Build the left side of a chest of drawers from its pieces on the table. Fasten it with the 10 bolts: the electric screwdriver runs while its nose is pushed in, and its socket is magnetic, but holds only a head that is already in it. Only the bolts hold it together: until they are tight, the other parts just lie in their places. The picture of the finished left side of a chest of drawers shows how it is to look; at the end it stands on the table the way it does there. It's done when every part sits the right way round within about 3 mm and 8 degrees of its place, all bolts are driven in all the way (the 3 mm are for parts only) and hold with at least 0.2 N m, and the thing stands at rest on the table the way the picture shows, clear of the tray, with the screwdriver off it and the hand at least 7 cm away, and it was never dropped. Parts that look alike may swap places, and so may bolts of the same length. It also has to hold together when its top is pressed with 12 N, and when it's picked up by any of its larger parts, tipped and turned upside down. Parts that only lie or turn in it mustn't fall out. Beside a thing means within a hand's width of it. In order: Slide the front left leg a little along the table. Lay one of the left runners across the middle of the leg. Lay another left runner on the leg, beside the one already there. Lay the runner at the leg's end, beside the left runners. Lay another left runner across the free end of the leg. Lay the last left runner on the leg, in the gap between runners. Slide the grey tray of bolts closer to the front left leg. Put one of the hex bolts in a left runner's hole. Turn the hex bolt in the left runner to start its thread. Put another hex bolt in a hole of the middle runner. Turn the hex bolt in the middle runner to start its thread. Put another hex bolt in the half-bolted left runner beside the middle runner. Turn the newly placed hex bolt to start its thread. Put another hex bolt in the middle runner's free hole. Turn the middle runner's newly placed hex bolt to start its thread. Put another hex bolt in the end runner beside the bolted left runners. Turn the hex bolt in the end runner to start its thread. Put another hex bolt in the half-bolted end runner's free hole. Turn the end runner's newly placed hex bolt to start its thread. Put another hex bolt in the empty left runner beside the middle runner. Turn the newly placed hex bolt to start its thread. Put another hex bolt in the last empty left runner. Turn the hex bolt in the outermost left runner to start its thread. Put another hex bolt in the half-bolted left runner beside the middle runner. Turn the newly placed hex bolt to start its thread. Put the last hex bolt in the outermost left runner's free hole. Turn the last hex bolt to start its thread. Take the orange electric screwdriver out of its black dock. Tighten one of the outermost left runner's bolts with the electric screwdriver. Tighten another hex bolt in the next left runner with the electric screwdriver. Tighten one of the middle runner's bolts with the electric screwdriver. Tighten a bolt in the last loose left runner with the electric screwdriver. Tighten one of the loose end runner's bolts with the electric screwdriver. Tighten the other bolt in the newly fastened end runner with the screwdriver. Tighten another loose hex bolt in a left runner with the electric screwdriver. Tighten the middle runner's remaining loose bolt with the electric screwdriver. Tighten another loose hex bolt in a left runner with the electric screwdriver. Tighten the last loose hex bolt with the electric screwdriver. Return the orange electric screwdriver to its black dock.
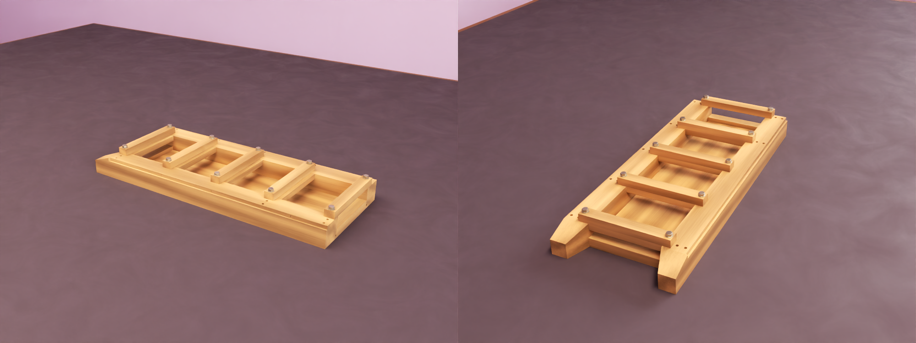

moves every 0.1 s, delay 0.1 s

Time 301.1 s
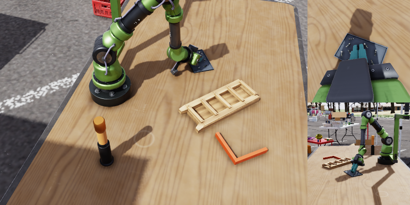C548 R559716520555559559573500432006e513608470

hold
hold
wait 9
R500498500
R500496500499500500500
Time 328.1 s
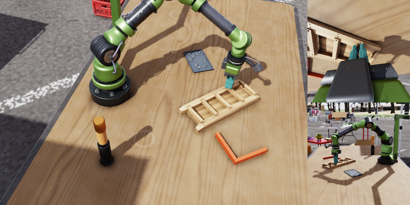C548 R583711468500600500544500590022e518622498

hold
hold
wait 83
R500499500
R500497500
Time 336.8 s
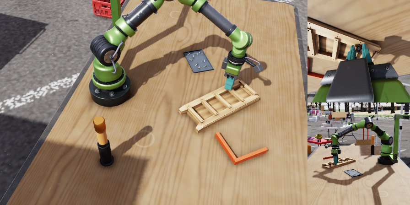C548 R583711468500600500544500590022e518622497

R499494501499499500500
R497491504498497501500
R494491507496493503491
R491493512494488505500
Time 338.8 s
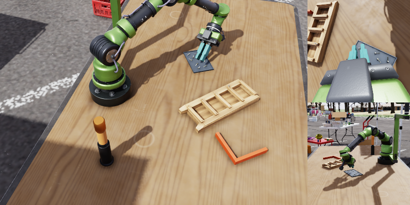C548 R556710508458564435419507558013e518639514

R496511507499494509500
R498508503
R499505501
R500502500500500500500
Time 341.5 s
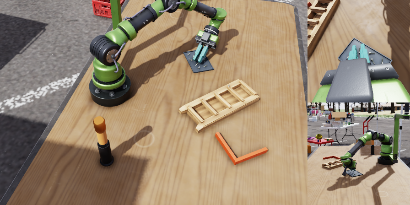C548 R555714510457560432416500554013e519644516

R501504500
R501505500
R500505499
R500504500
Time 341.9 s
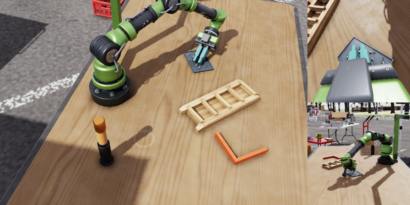C548 R555716510457560432416500554013e519646516

R500502500
R500501500500500500496
hold
R500500500500500500496
R500500500500500500504
hold
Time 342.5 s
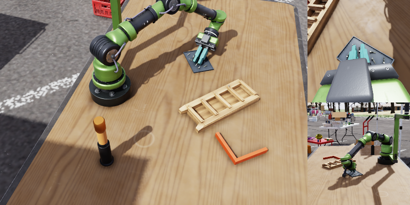C548 R555716510457559432416500554009e519646516

R500500500500500500504
hold
hold
R500500500500500500504
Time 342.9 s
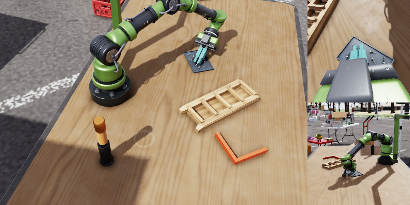C548 R555716510457559432416500554006e519646516

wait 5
Re495503507
hold
hold
hold
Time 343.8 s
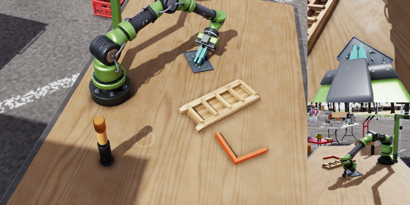C548 R555716510457559432416500554006e518647518

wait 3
R500499500
R499496499501500500500
R500491497503500500500e501484492
R503485493507499498500
R506481484512499497500
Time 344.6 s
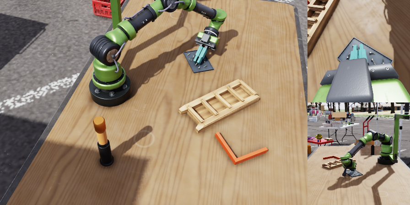C548 R555714509457562434416499554006e518640515

R509479476517499496500
R512482468521498494500
R516487460523497492500
R518492456524497492500
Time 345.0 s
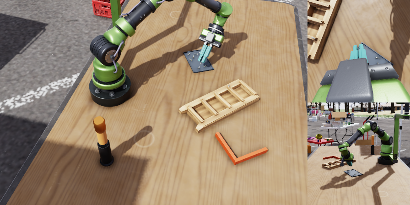C548 R559706497465581453414492550006e515619499

R518496454524496492500
R518499454524495491500
R517500454524495490500
R517500454523495489500
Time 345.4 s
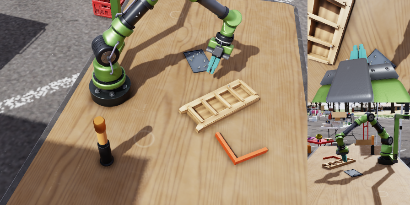C548 R567704477479596484409487540006e512608478

R517500454523496488500
R517500454523496488500e498498448
R517501454522495487500
R516503456521495487500
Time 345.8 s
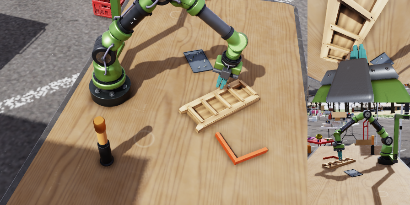C548 R574705457497598517405491530006e511607456

R513505460519496488500
R511506467515497490500
R508507477511498493500
R505506486506498496500
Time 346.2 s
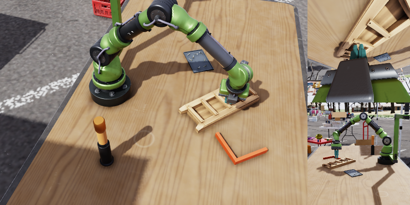C548 R579707441511590542403501524006e512614439

R502505493502499498500
R501503499
R500502500
hold
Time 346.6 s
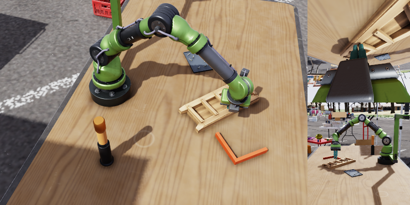C548 R580709439513588546403503523006e512615437

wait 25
R500500501
R499501501
hold
R500502500
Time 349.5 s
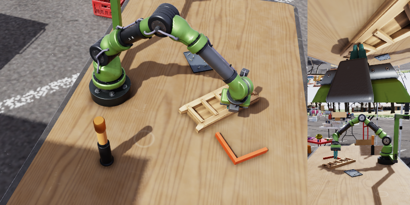C548 R579709439513588545403502523006e512615437

R500503500
R500503501
R500503500
R500502500
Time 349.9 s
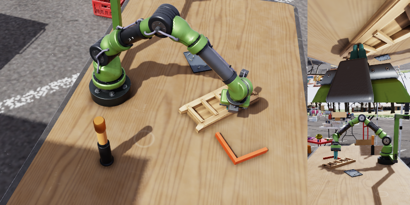C548 R580710439513588545403503523006e513616437

hold
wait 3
Re502500503
hold
hold
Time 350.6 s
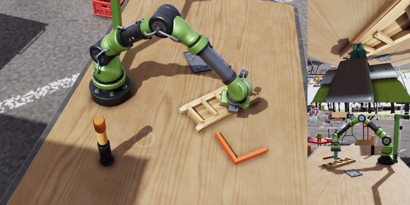C548 R580710439513588545403502523006e513616438

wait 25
R500501500
R501502501
R501503501
R500503501
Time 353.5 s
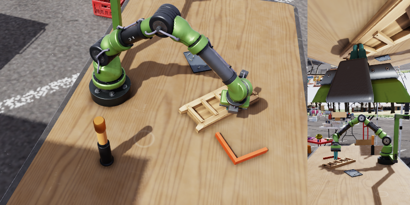C548 R580711439513588545403502523006e513616438

R500503500
R500503500
hold
hold
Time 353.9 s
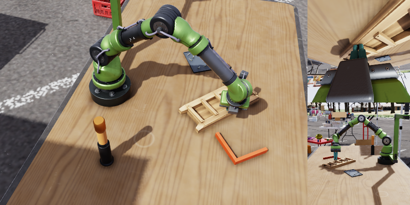C548 R580712439513588546403503523006e514617438

hold
hold
Re503501503
hold
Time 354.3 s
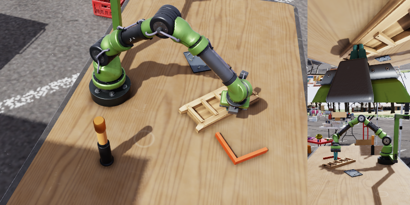C548 R580712439513588546403503523006e514617438

hold
hold
hold
hold
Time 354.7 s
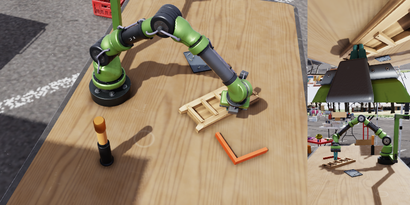C548 R580712439513588546403503523006e514617439

R499501500
R499499499
R499499499
R499500499
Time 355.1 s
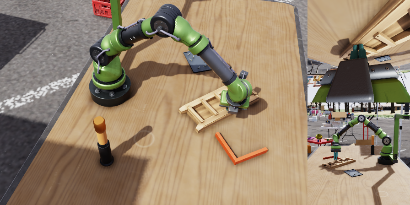C548 R580711439513588545403503523006e514616439

hold
R499501499
hold
R500502500
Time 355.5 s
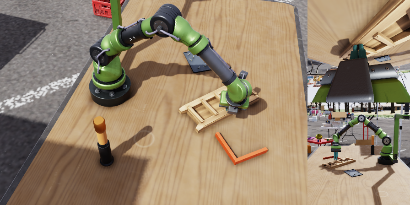C548 R579712439513588545403503523006e514616439

hold
hold
hold
hold
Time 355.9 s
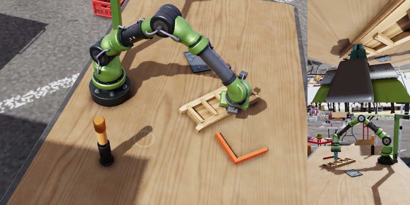C548 R579712439513588546403503523006e514616438

Re503501504
hold
hold
hold
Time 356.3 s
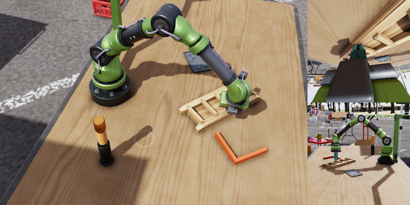C548 R579712439513588546403503523006e514616439

hold
hold
hold
hold
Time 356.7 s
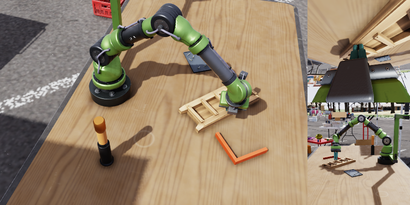C548 R579712439513588546403503523006e514616439

hold
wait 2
R500501500500500500516
hold
hold
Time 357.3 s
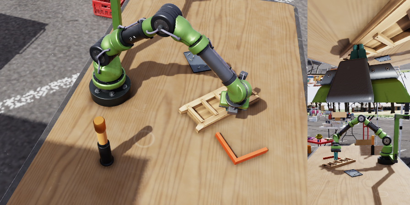C548 R579712439513588546403503523013e514616439

R500501500
hold
R500498500
R500495500
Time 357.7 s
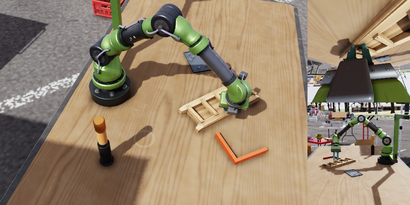C548 R579712439513588546403503523022e514616439

R500491500500499500500
R500488500499497499500
R501489500497488495500
R500493501495477490500
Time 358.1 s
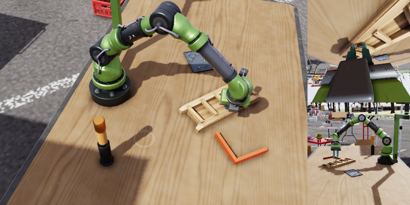C548 R579708439512589545401506514022e513615440

R500496501492466485500
R500498502490457482500
R500500501490453481500
R500500501490452481500
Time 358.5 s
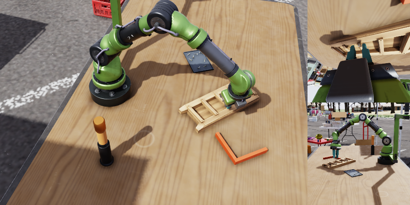C548 R579707439510592539415528455022e511613439

R500500501490451482500
R500500501490450483500
R500500500490450484500
R500500501490450485500
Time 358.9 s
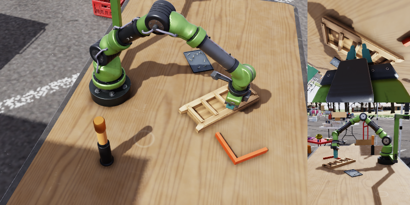C548 R579707440508595531479532408022e509613437

R501500501491450487500
R501500501491449488500
R501500501492449489500
R500500501492448490500
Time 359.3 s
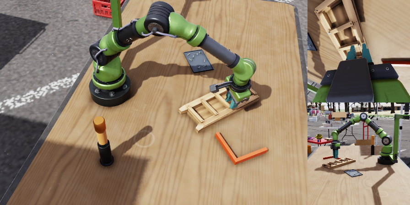C548 R580707440505597523555516418022e509613435

R500500501492448490500
R500500501492448491500
R500500501492448493500
R500500501493448495500
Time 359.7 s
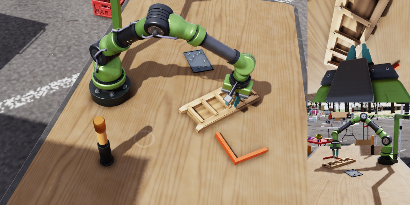C548 R580706441503599514598499481022e509614434

R500500501493448496500
R500500501494447496500
R500500501494448497500
R500500500494450498500
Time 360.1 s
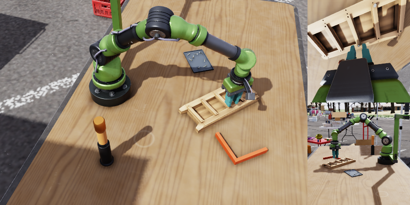C548 R580706441501600506582496557022e509615433

R500501500495458499500e501504496
R499501501496469500500
R499502501498482500500
R500501501499492500500
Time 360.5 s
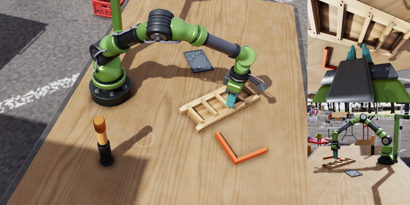C548 R580707441500600500546500589022e510616432

R501501500500498500500
hold
hold
hold
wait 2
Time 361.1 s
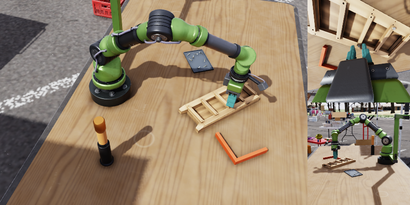C548 R580707441500600500544500590022e510617432

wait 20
R500502500
R500506499
R499507499
R499506500
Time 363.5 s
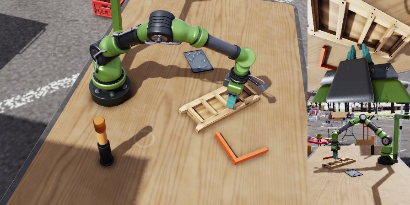C548 R580709441500600500544500590022e510617432

R500505500
R501504500
hold
hold
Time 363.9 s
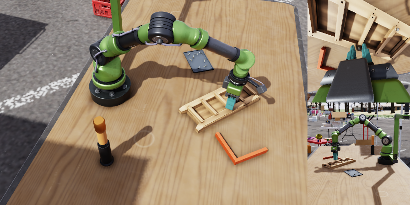C548 R580711441500600500544500590022e511618431

R500500500500500500494
hold
hold
hold
R500500500500500500494
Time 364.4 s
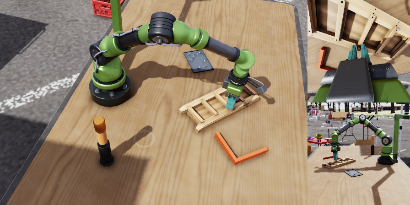C548 R580711441500600500544500590016e511618431

hold
R500500500500500500497
hold
R500500500500500500497
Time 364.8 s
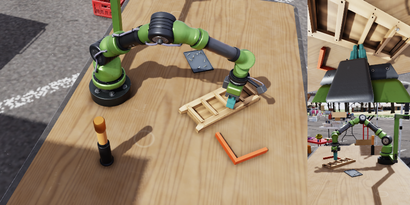C548 R580711441500600500544500590006e511618431

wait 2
R500500500500500500504
R499501500
R499502500
R499502500500501500500
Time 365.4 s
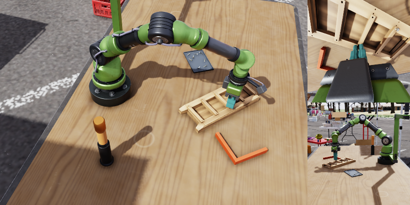C548 R580711441501600500544500590006e511618431

R499502500500516500500
R499502500500537501500
R499502500501550501500
R499502500500554500500
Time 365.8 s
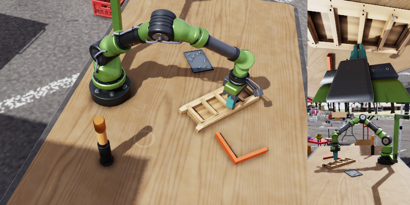C548 R580711441500600500580499560006e511617434

R499502500500554500500
R499502500500554501500
R499502500501554501500
R499503500500554501500e503498508
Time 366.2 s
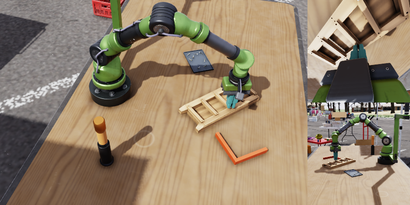C548 R580711441501600500599499484006e512614439

R499503500500554501500
R500503500500554500500
R500503500500553500500
R499502500501553500500
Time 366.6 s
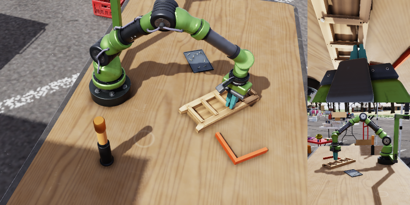C548 R580711441500600500558500418006e513613443

R499502500501554500500
R499502500500554501500
R499502501500554501500
R499502501500554500500
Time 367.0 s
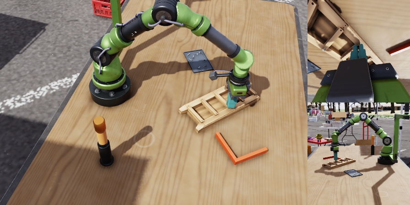C548 R580711441500600500481500402006e514612449

R499502501501554500500
R499502501501554501500
R499502501501554501500
R499502501500554500500
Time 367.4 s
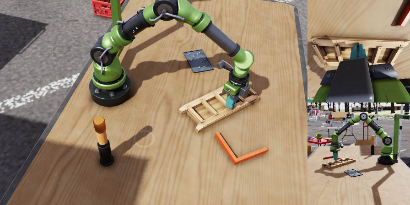C548 R580711441500600500416500445006e515611454

R499502500500554500500
R500502500501554501500
R500502500501554501500e504502510
R499502500500553500500
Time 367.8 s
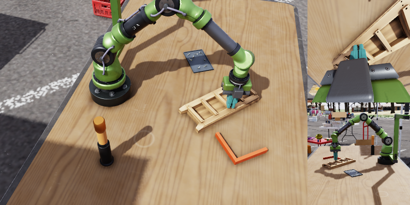C548 R580711441500600501403500523006e517612460

R499502500500553500500
R499502500500554501500
R499502500500554501500
R499502500500554501500
